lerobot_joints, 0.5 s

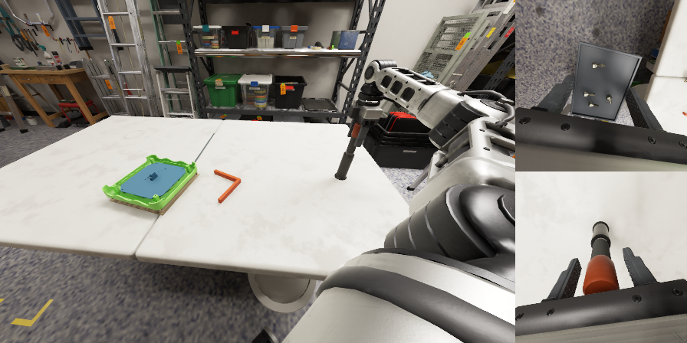R joints 99 86 -87 55 84 -100 104, 325 -679 180, 0 0 -100, -72 70 0, 64. L joints 110 63 -83 105 106 -112 -98, 391 301 295, 0 0 -100, 59 -81 0, 78. Torso joints 342. Base. Head -39 38. Camera 108 -54 467, 61 -50 -62, -63 -78 0
{"right_j1.pos": 98.6, "right_j2.pos": 85.8, "right_j3.pos": -87.3, "right_j4.pos": 55.5, "right_j5.pos": 84.2, "right_j6.pos": -99.8, "right_j7.pos": 103.6, "right_grip.pos": 58, "left_j1.pos": 110.3, "left_j2.pos": 62.8, "left_j3.pos": -82.6, "left_j4.pos": 105.1, "left_j5.pos": 106.4, "left_j6.pos": -111.9, "left_j7.pos": -98.0, "left_grip.pos": 71, "t1.pos": 341.8, "forward.pos": 0.0, "left.pos": 0.0, "turn_left.pos": 0.0, "pan.pos": -38.9, "tilt.pos": 38.0}

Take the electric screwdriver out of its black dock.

{"right_j1.pos": 96.2, "right_j2.pos": 86.5, "right_j3.pos": -88.3, "right_j4.pos": 56.0, "right_j5.pos": 86.2, "right_j6.pos": -96.8, "right_j7.pos": 103.7, "right_grip.pos": 58, "left_j1.pos": 110.6, "left_j2.pos": 62.7, "left_j3.pos": -82.4, "left_j4.pos": 104.9, "left_j5.pos": 106.7, "left_j6.pos": -112.3, "left_j7.pos": -97.8, "left_grip.pos": 65, "t1.pos": 342.1, "forward.pos": 0.0, "left.pos": 0.0, "turn_left.pos": 0.0, "pan.pos": -38.9, "tilt.pos": 38.0}
